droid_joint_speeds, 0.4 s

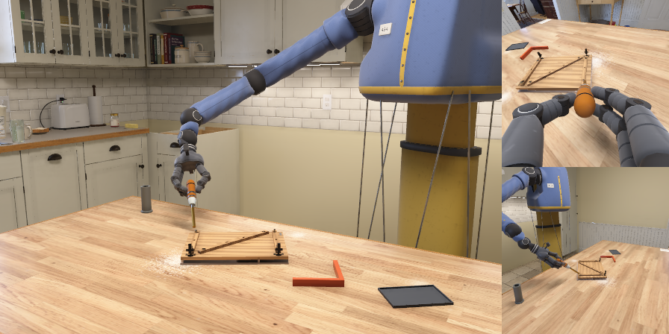R joints 43 51 -63 77 -39 21 138, 845 -292 143, 31 75 -58, 86 -48 -16, 18, tips 0 -25 175, 15 18 176, -15 13 176. Torso joints 939. Base. Camera 1497 1141 523, -52 -83 -19, -85 53 0

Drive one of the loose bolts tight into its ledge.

[0.06, 0.07, 0.00, 0.02, -0.13, 0.03, 0.00, 0.98, 0.000, 0.000, 0.000, 0.000, 0.000, 0.000, 0.000, 0.000, 0.000, 0.000, 0.000, 0.000, 0.000]
